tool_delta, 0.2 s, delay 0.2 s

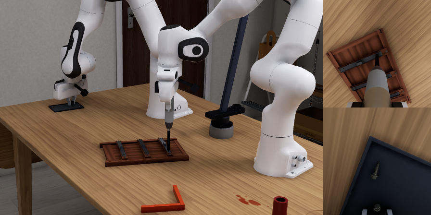R -431 758 2411, 0 100 0, -60 0 -80, 2. L 38 564 1788, 1 100 -1, -18 -1 -98, 32. Camera 774, 0 31 95, 100 -2 0

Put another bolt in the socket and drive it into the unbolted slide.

R500500500500500500498 L502500504501500500468
